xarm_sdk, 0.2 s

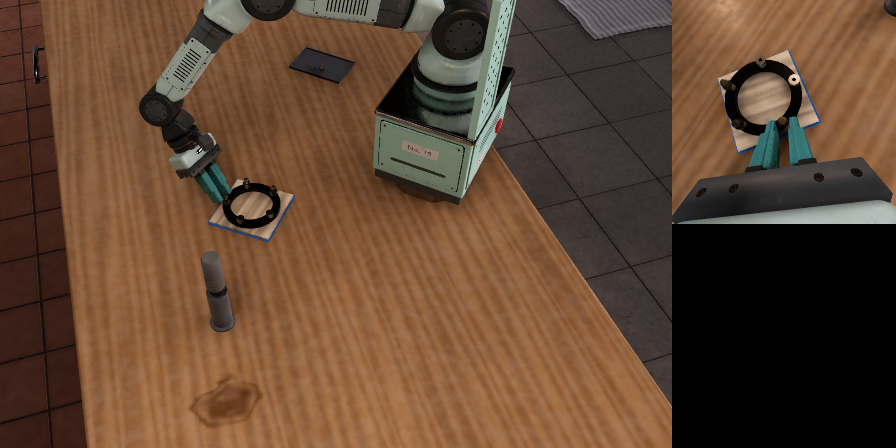R 367 309 801, -54 6 -84, 10 99 1, 18. Camera -339 1163 1928, 30 -59 -75, -89 -45 0
arm.set_servo_cartesian([367.2, 308.6, 800.7, 179.6, -32.8, 174.5])
arm.set_gripper_position(160)

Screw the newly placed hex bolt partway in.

arm.set_servo_cartesian([367.0, 308.6, 801.2, 179.8, -32.5, 175.7])
